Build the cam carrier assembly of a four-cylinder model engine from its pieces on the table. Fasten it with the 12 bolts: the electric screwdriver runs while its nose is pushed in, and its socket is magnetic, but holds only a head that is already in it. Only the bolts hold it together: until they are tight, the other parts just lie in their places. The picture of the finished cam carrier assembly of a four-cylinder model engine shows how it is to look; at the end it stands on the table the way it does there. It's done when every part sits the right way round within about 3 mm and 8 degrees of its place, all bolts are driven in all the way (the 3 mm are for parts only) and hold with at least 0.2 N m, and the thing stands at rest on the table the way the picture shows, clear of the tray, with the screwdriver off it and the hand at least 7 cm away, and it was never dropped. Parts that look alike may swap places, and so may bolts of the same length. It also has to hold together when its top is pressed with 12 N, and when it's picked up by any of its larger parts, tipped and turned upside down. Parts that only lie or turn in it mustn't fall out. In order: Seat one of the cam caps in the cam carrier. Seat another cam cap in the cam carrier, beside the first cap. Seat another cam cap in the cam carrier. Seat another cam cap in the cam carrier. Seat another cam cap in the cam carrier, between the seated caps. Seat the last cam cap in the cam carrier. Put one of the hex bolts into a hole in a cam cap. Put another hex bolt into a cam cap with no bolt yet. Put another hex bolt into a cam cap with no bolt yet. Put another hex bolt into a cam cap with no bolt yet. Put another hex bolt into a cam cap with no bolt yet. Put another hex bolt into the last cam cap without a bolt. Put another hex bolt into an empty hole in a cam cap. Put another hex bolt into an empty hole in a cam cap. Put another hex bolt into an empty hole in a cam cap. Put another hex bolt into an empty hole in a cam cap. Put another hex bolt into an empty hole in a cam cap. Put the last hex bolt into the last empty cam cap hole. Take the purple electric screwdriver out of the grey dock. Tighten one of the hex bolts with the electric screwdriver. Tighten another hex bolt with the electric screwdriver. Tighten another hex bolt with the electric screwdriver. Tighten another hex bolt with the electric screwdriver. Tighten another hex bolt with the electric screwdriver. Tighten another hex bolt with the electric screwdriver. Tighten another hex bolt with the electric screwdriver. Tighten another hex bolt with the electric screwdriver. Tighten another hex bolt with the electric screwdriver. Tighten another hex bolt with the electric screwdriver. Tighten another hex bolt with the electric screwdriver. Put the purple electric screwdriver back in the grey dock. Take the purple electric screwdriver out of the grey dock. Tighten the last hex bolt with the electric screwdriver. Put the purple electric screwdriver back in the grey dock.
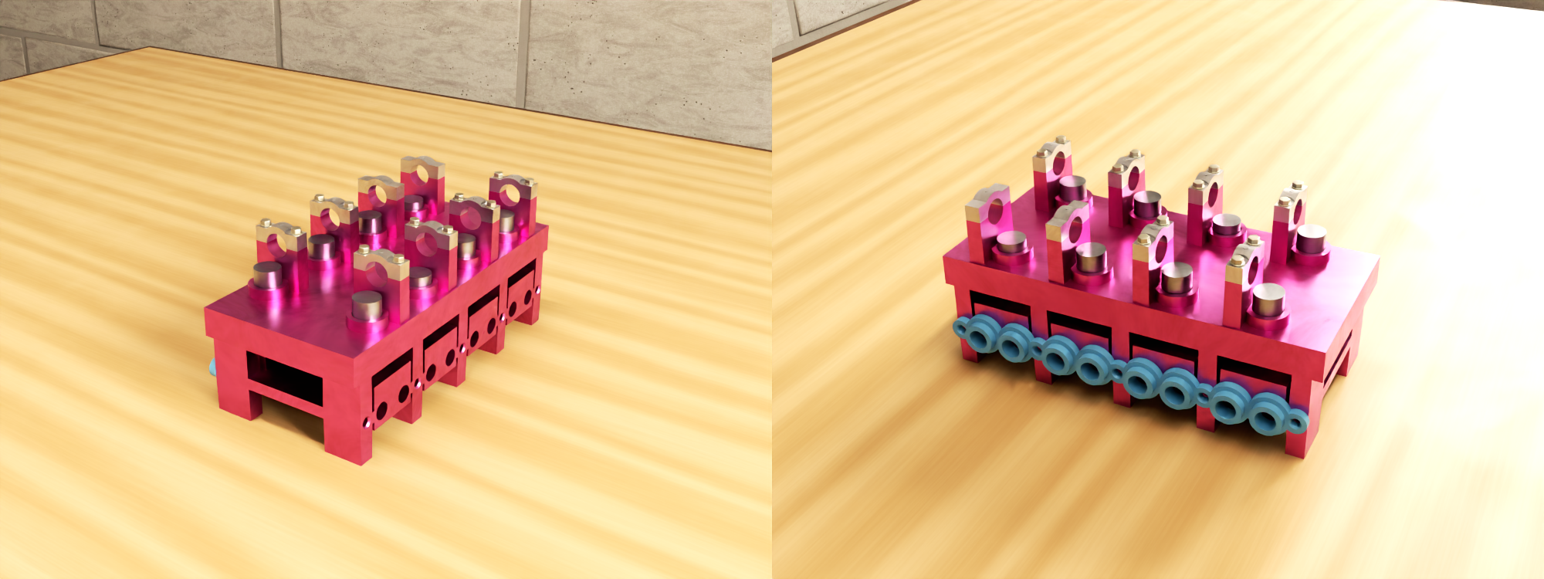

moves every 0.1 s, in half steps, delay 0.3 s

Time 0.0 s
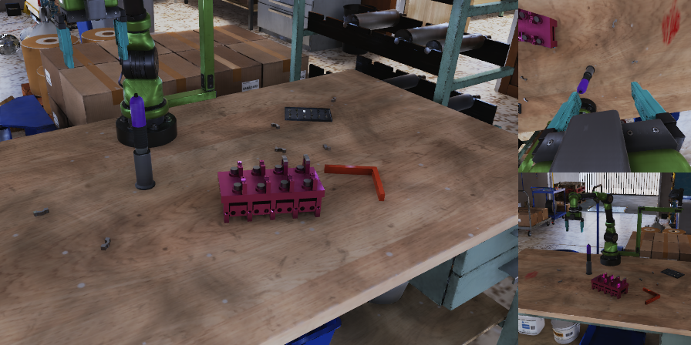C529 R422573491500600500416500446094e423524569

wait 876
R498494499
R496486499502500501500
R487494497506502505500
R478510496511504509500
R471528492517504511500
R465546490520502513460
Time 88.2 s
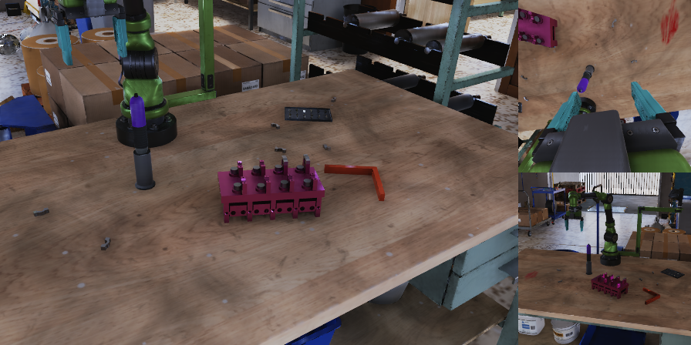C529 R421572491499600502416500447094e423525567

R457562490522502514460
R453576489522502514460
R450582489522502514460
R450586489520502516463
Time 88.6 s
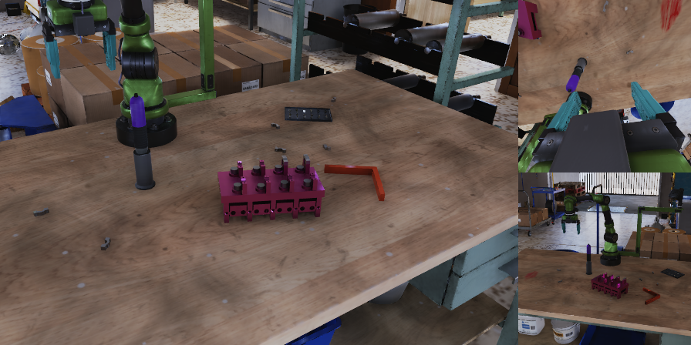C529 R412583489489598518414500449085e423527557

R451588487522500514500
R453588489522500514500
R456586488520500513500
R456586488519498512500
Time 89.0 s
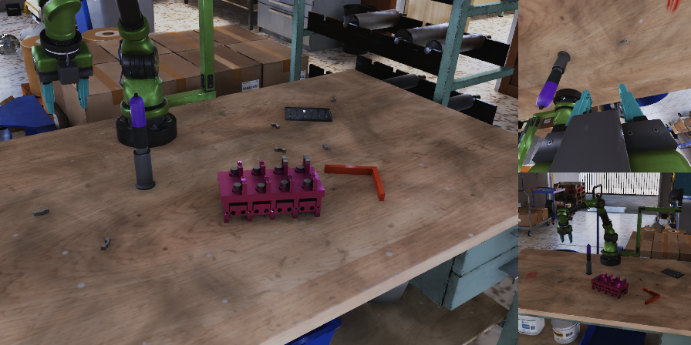C529 R403600486479592533414499449040e422533544

R459588488520498510500
R460588489520498510500
R462588490519498512500
R465586493517496511500
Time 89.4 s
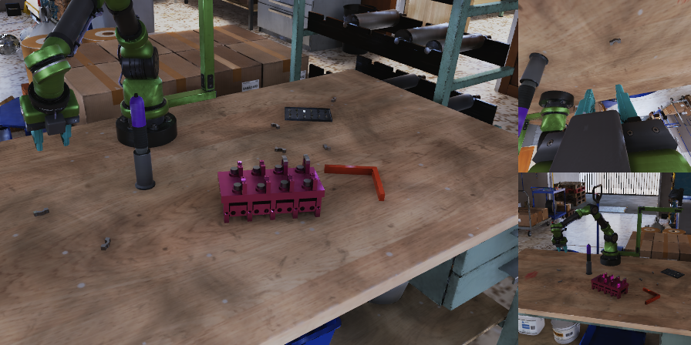C529 R393619484471584546414499448041e421544529

R472576493515496507500
R479564494513498505500
R485548496509498505500
R491536498
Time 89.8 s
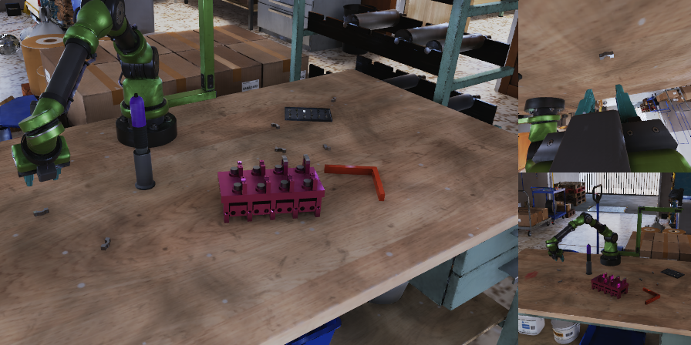C529 R386637482464574557415500447041e420558517

R496526499
R498520499
R498512499
hold
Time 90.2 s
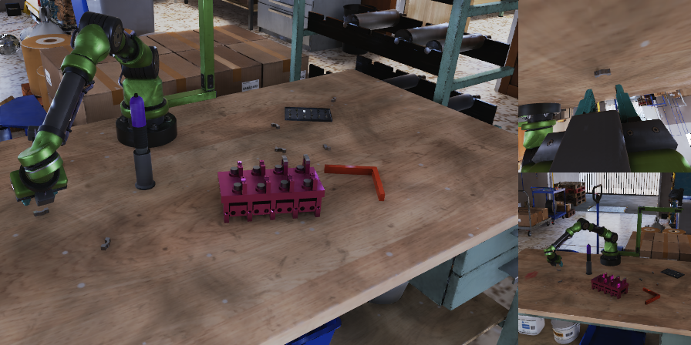C529 R383646482462571559416501446041e419565513

hold
R500500500502500501500
hold
hold
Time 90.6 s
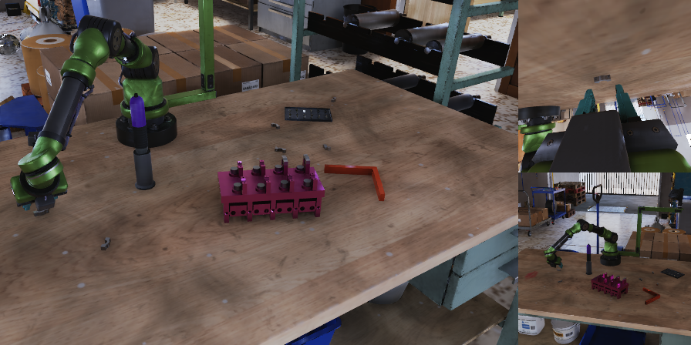C529 R383647481462571559416501446041e419566512

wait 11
R500504500
R502512501498498499500
R502516501
R500514500
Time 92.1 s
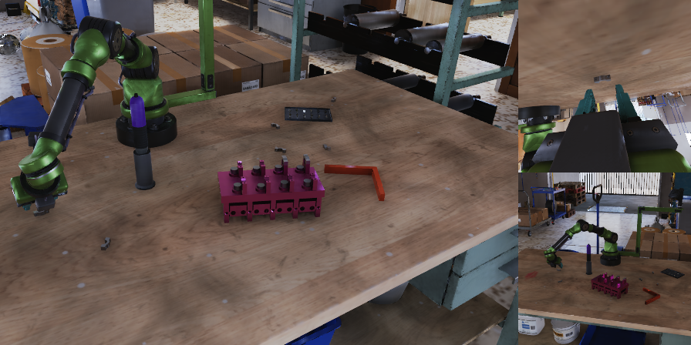C529 R383647481462571560416501446041e419567512

R498512499
R498510499
R500508500
R500506500
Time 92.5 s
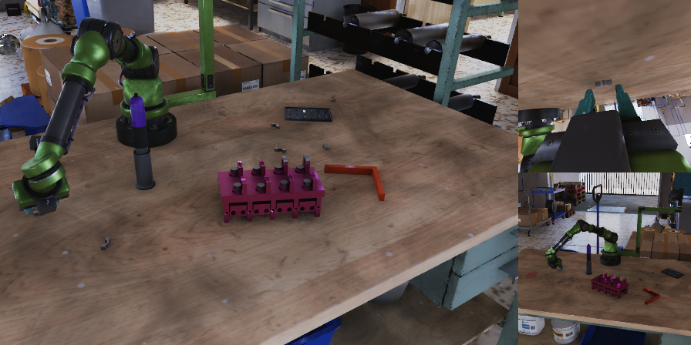C529 R383651482462571559416501445041e419568511

hold
hold
hold
R500502500
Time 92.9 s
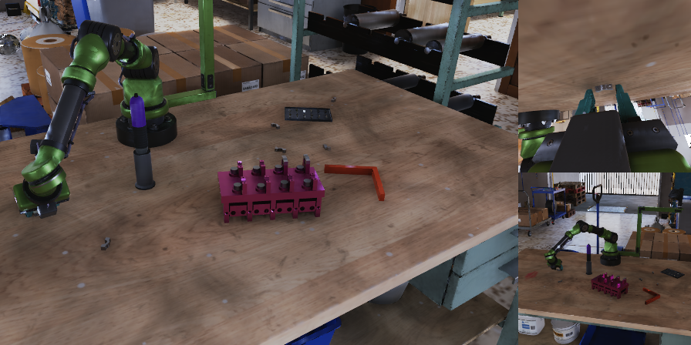C529 R383652481462571559416501445041e419568511

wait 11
R500500500500500500496
hold
hold
hold
hold
R500500500500500500496
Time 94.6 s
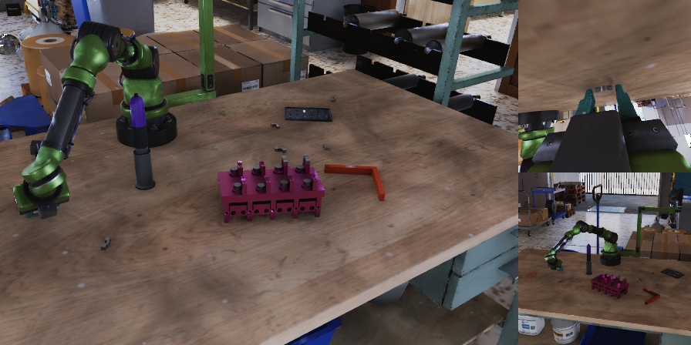C529 R383652481462571559416501445041e419569511

hold
R500500500500500500496
hold
R500500500500500500496
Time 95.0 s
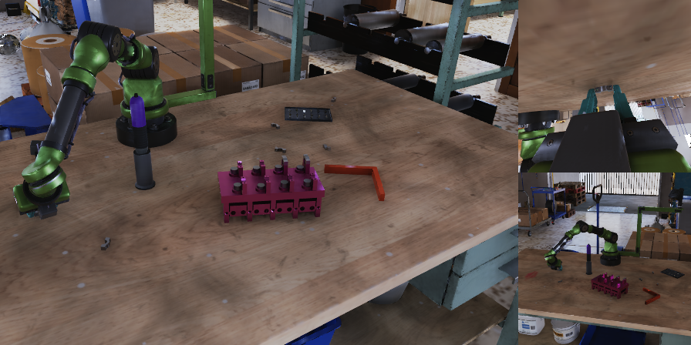C529 R383652481462571559416501445033e419569511

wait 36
R500498500
R500490500
R500478500
R507468498500498497500
R518462496499498492500
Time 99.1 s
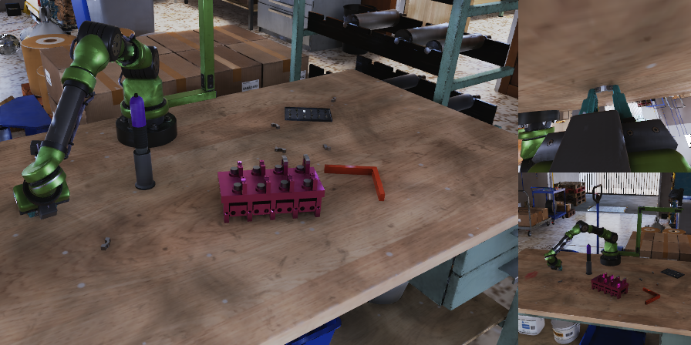C529 R383652481462571559416501445030e419568511

R534460496499494482500
R546458493499488469500
R563456491496484459500
R577454489496480454500
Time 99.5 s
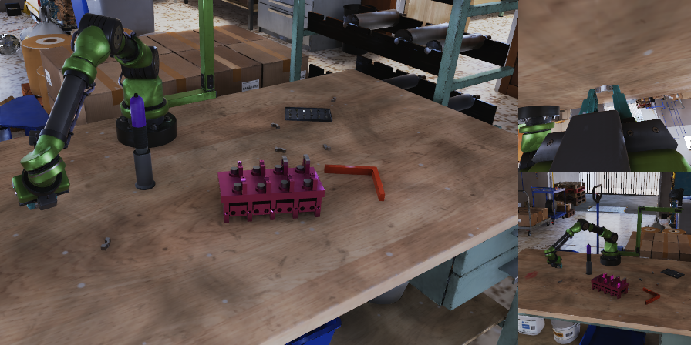C529 R386645481464573558417504444030e420562514

R587456489493478451500
R593460489491480450500
R597462489490480451500e487470526
R600464492489478453500
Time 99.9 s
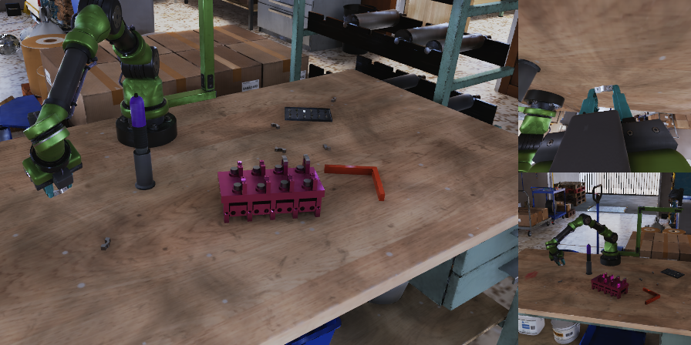C529 R400635479481583552431526433030e419553520

R605466493486478453500
R608470495483480454500
R609472497482480455500
R609474497480480457500
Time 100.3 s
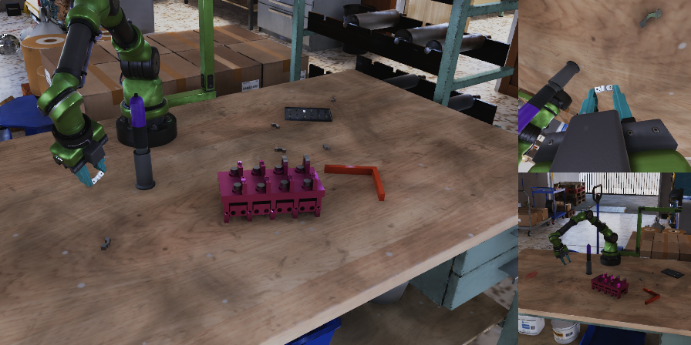C529 R422627477505590543456541420030e417547526

R611476498478482457500
R611478501478484457500
R610482502476484459500
R612488503472486461500
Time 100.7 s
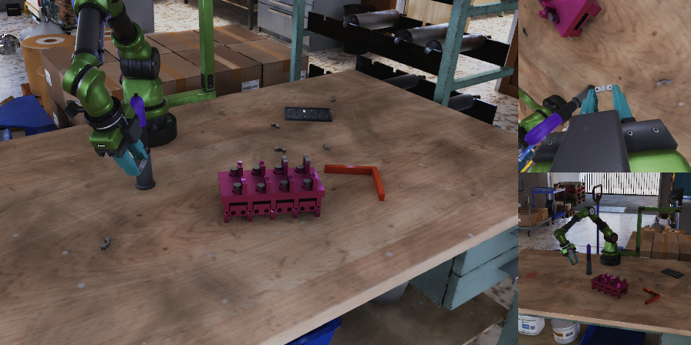C529 R446621476529590534482540410030e417543530

R610494505471488462500
R608498505471488465500
R595506505473490469500
R576514506475494473500
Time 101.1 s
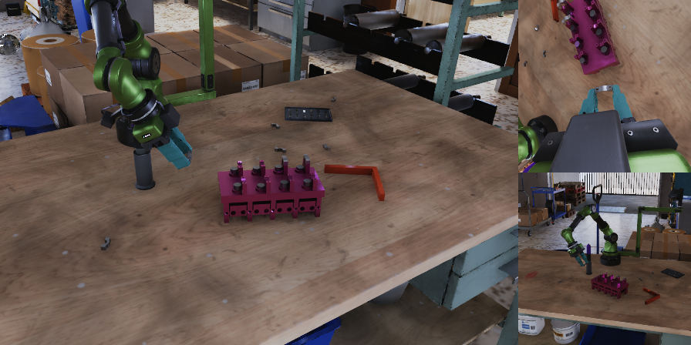C529 R470618477552582522504524403030e417541533

R552524505482498481500
R530530503490500490500
R513534503
R503532500
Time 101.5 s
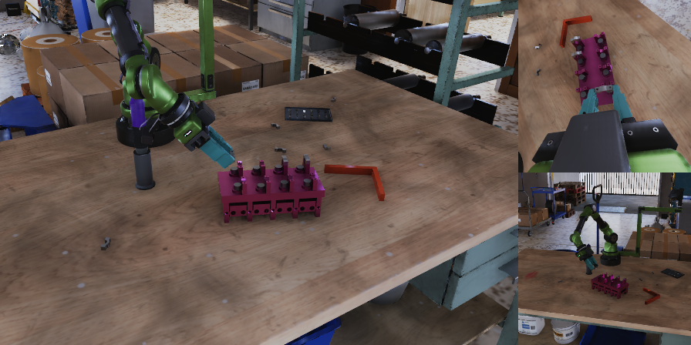C529 R489619479568572511513503401030e417541532

R500526500500498500500
R500520500
R500512500500500500500
hold
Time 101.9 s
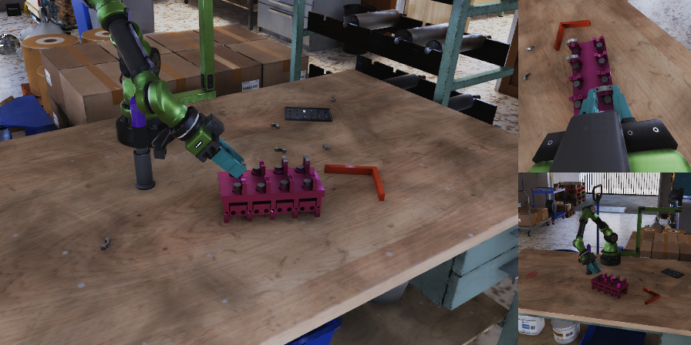C529 R492626479570570509513500401030e416544529

hold
hold
hold
hold
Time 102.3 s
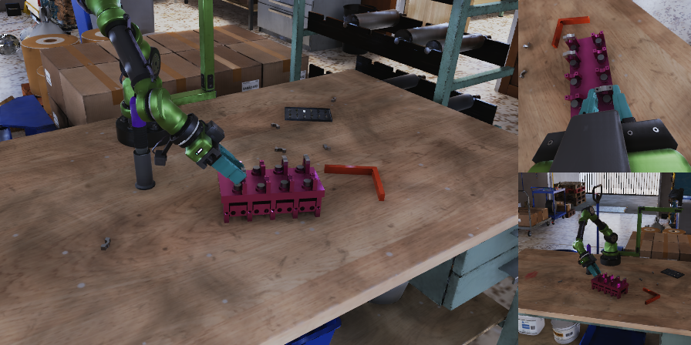C529 R492628479570570510513500401030e416545528

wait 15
R500504500
R500508500
R500510500
R500510500
R500510500497500500500
R500508500
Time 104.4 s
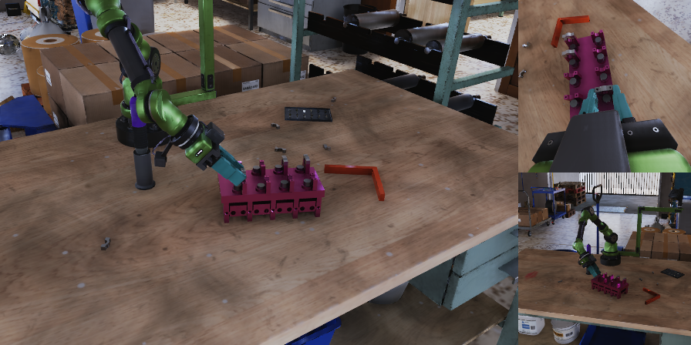C529 R492630479570570510513500401030e416546527

R500504500500500500500
R500504500
hold
R500502500
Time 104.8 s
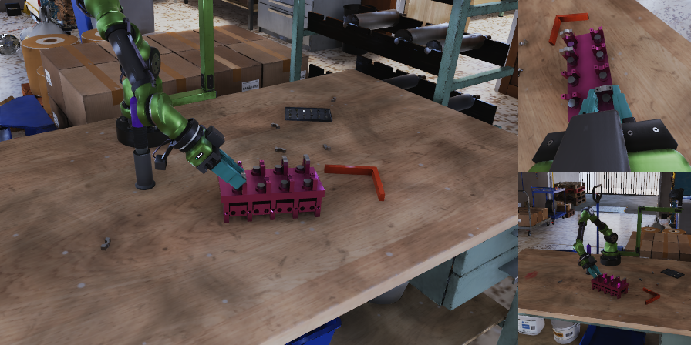C529 R492631479570571509513499401030e416546527

hold
hold
R500502500
hold
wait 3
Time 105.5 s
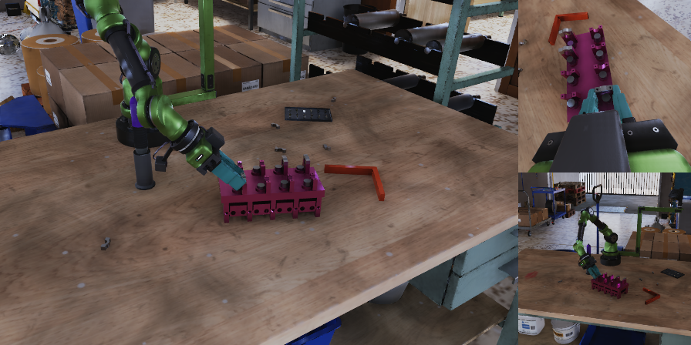C529 R492632479570570509513499401030e415547526

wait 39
R498500499500500500514
R498500499500500500510
hold
hold
hold
R502490501
R502480501
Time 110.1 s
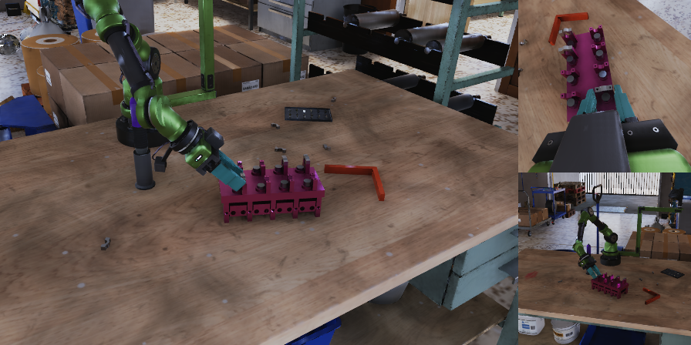C529 R492632479571570509513500401041e415547526

R500468500
R500458500
R497458498500498503500
R490468497502496504500
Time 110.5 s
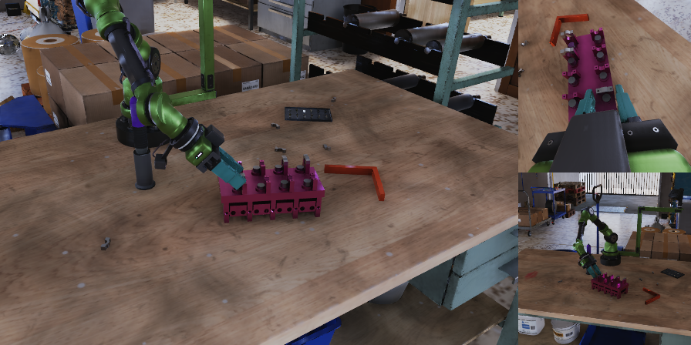C529 R492629479570570509513499401040e416545528

R476480492504494511500
R461488485507492521500
R443498478511492531500
R425506472512492540500
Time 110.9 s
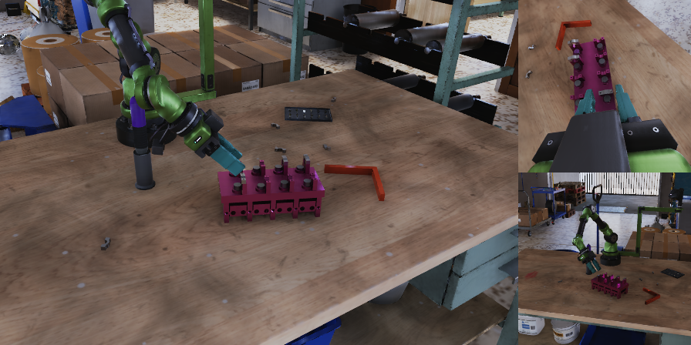C529 R489621478567573512516501401040e417542531

R416514468511492547500
R413520468508492552500
R413524468507496553500
R413526468504498554500
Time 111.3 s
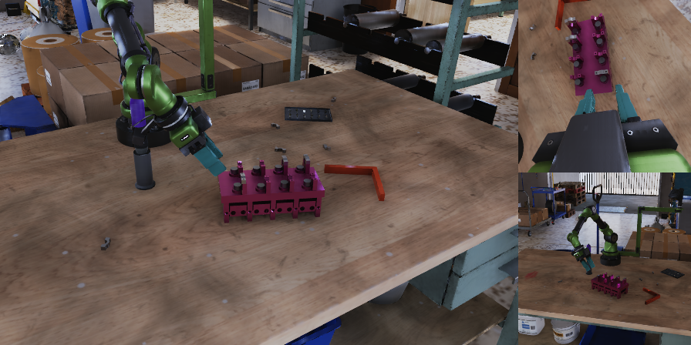C529 R476621473547586520520512403040e422545528

R418528469501500554500
R422532470498502554500
R425534472495504555500
R427534473493504555500
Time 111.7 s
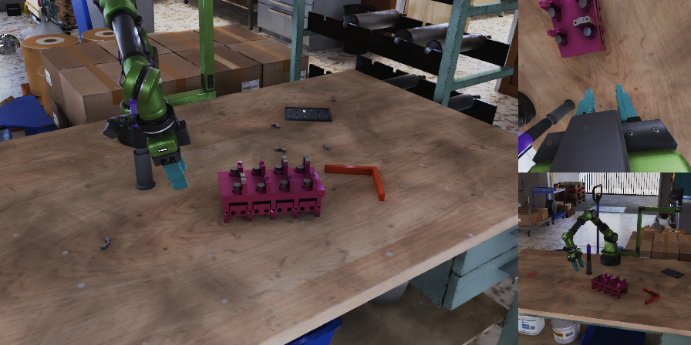C529 R458626466510596525515523404040e429551522

R431532474489504553500
R434534474485504552500
R437536476483504550500
R445538480481504546500
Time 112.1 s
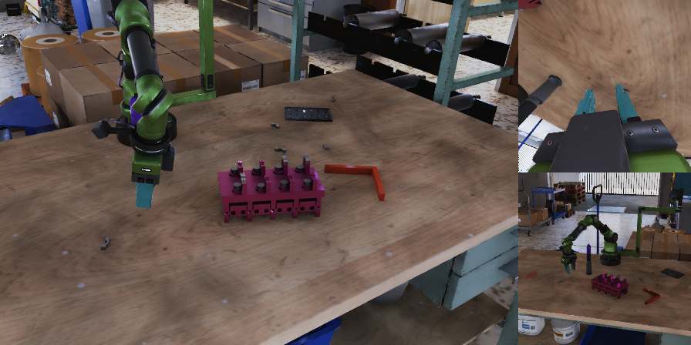C529 R442633460472594521502523403040e437558519

R457534484483504538500
R469528488487504530500
R478524493488502521500
R484522495492500514500
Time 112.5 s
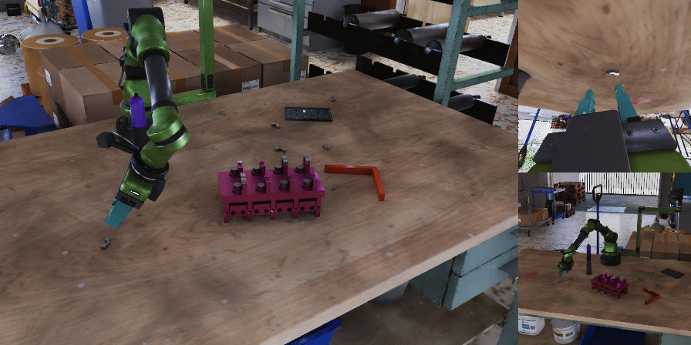C529 R429641455441580512492509401040e444564516

R491520495497500508500
R497516498
R500510500
hold
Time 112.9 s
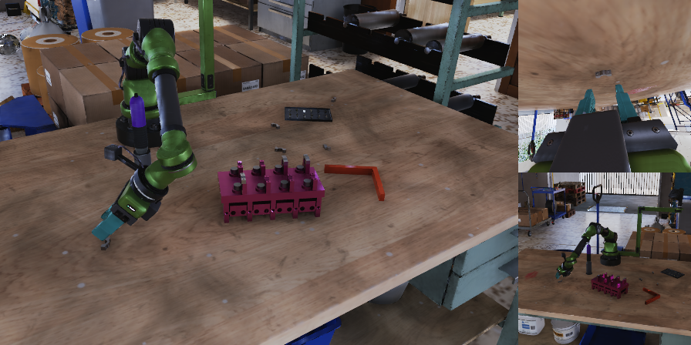C529 R424646453430571507490501400040e447568515

hold
hold
hold
hold
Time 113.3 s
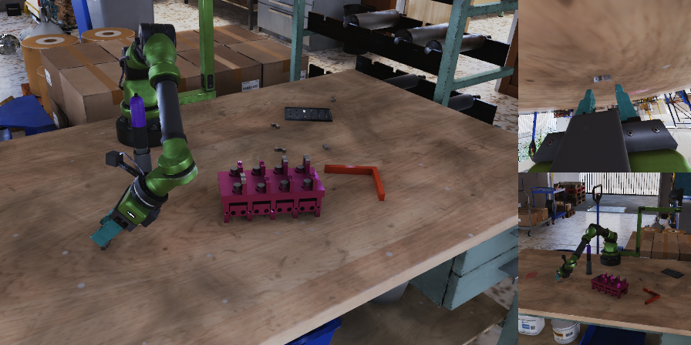C529 R424648453430571507490501400040e447569515

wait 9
R500502500
R500510500
R500516500
R500514500
R500512500
R500510500
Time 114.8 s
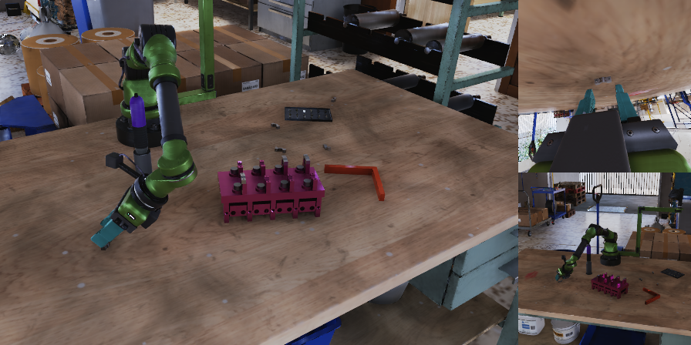C529 R424649453430571507490501400040e448570514

R500508500
hold
R500504500
hold
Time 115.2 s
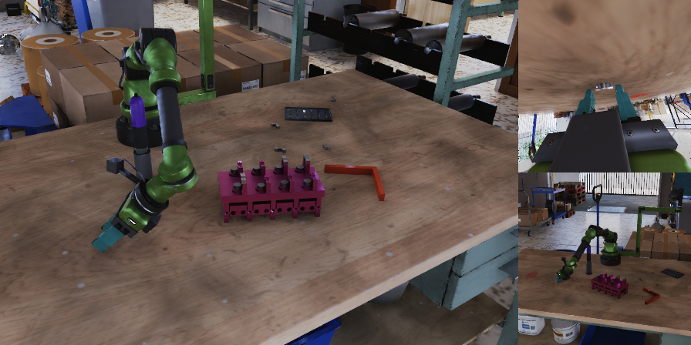C529 R424652453430571507490501400040e448571514

hold
R501500498
hold
hold
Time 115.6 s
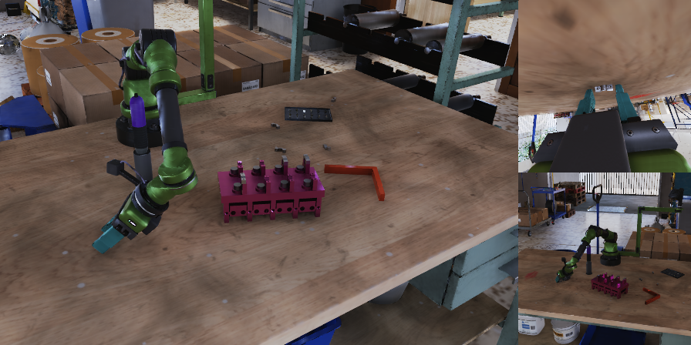C529 R424652453430571507490501400040e448572514

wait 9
R500500500499500502496
hold
hold
hold
hold
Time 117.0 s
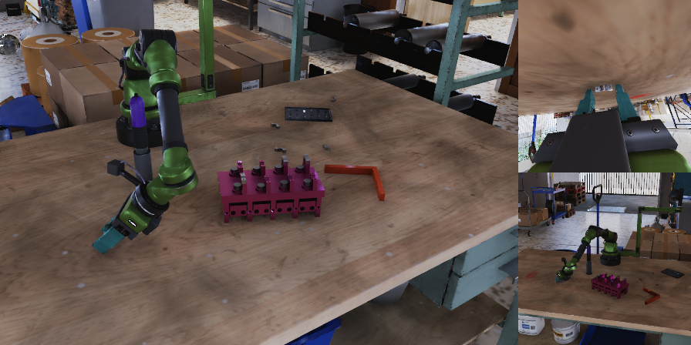C529 R424652453429571507490500400040e448572514

R500500500501500498496
hold
R500500500500500500496
hold
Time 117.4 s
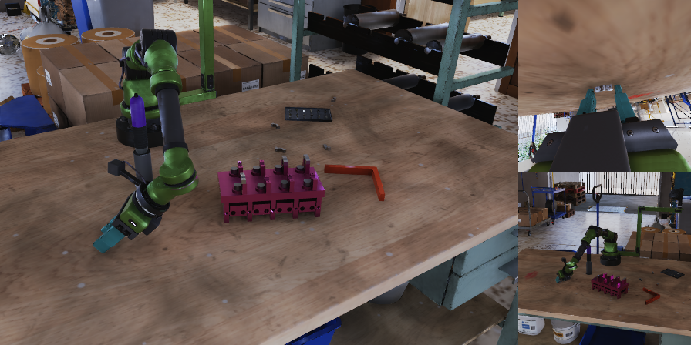C529 R424652453429571507490500400032e448572514

R498500499500500500496
hold
hold
hold
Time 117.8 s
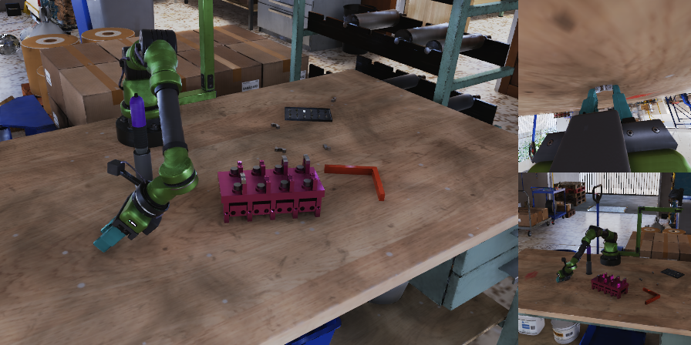C529 R424652453430571507490500400030e448572514

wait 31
R502490501
R502478501
R506470502502500497500
R513466505505500491500
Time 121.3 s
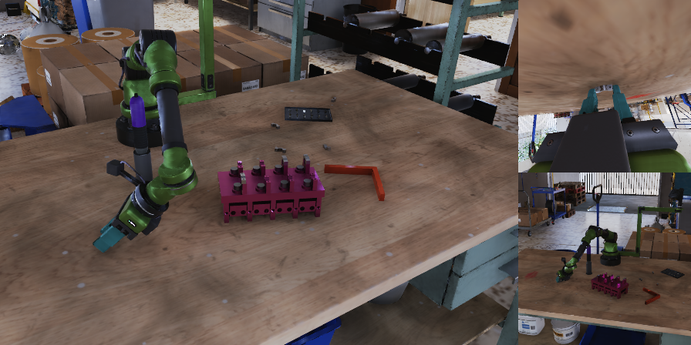C529 R424651453430571507490501400030e448571514

R527464508509498482500
R537464514515498474500
R552460521517498465500
R567458525519496456500
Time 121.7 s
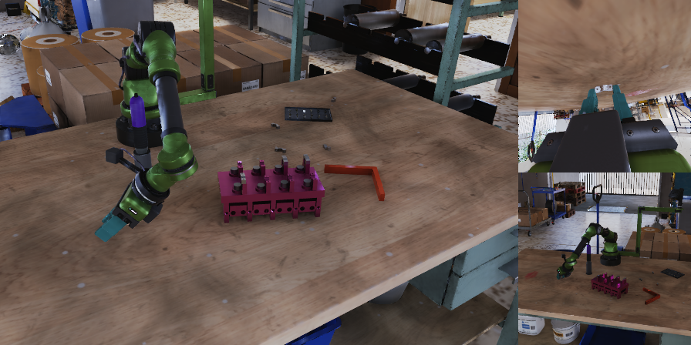C529 R427644454435575509491505401030e446566516

R577458525518496451500
R582458526517496450500
R585462528512496449500
R589464529511496447500
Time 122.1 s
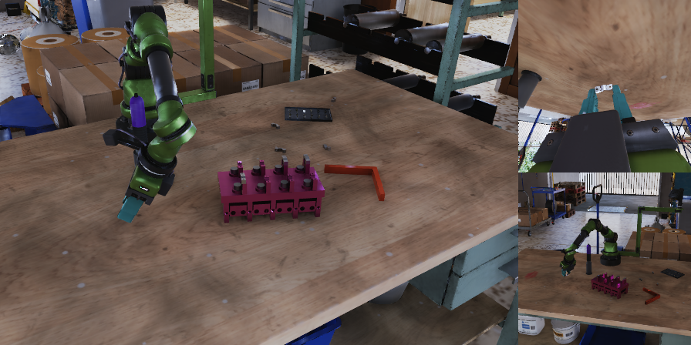C529 R441635459460590519498520402030e441559518

R591466530508498448500
R592468531503498447500
R594472533501500447500
R595474534498502448500e462472519
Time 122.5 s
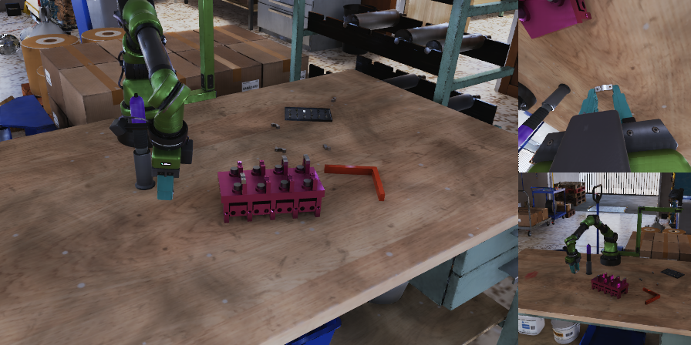C529 R460627465496596526510526404030e436554521

R597478532493504447500
R597480532491506447500
R594486533490508451500
R586492529487508455500
